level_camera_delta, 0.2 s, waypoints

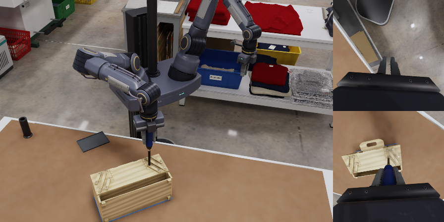R -54 885 944, -1 100 0, 95 1 32, 30. L 417 874 1445, -1 100 0, 67 1 74, 11. Base. Camera 1186, 1 62 79, 100 -2 0

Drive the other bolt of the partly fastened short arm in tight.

R500500500501500499471 L500500500
